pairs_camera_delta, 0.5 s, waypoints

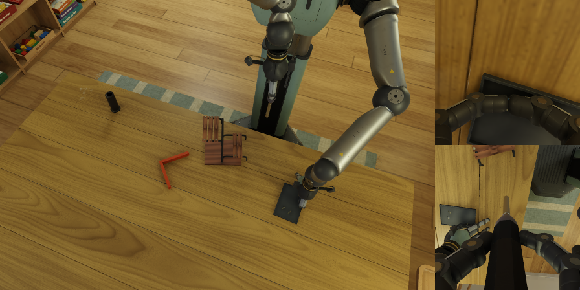R 184 -181 1018, 6 55 83, 18 -83 53, 22, tips 0 -22 144, 23 77 145, 0 18 145, -23 78 145. L 336 205 1219, 2 44 90, -21 88 -43, 0, tips 0 9 127, 23 -83 143, 0 -6 128, -23 -90 139. Base. Camera 1143, 0 -53 -85

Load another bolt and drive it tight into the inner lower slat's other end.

R: position x=+1 y=-1 z=-1 grip=-15 thumb thumb_x=+0 thumb_y=+19 thumb_z=-7 middle middle_x=+0 middle_y=-31 middle_z=-16 ring ring_x=+0 ring_y=+1 ring_z=+0 | L: position x=+1 y=-22 z=-34 rotation rx=-5.3 ry=-1.4 rz=+0.0 thumb thumb_x=+0 thumb_y=-3 thumb_z=-1 index index_x=+0 index_y=+2 index_z=+1 middle middle_x=+0 middle_y=+3 middle_z=-1 ring ring_x=+0 ring_y=+0 ring_z=+0 | base forward=+0 left=+0 turn_left=+0.0
